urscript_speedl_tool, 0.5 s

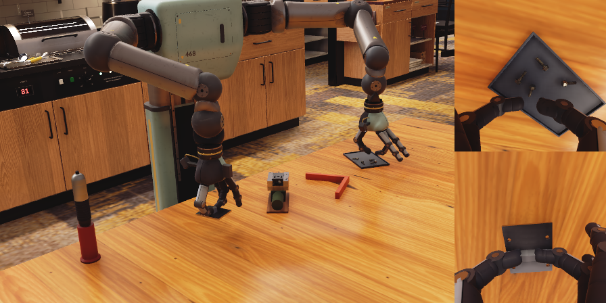R -69 600 1323, 0 100 0, 55 0 83, 12, tips 0 -18 129, 23 78 145, 0 11 130, -23 78 145. L 433 635 1773, 0 100 0, -76 0 65, 14, tips 0 17 129, 23 -103 129, 0 -15 131, -23 -103 129. Base. Camera 660, -2 32 95, 100 6 0

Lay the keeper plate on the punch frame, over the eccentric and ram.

speedl(in_tool([-0.024, 0.204, -0.074, -0.01, -0.02, 0.88]), a=5) # right
rq_move(255) # right
set_thumb([0.000, 0.000, 0.000]) # right
set_index([0.000, 0.000, 0.000]) # right
set_middle([0.000, 0.000, 0.000]) # right
set_ring([0.000, 0.000, 0.000]) # right
speedl(in_tool([0.000, 0.000, 0.000, 0.00, 0.00, 0.00]), a=5) # left
rq_move(227) # left
set_thumb([0.000, 0.000, 0.000]) # left
set_index([0.000, 0.000, 0.000]) # left
set_middle([0.000, 0.000, 0.000]) # left
set_ring([0.000, 0.000, 0.000]) # left
set_base([0.000, 0.000, 0.000])
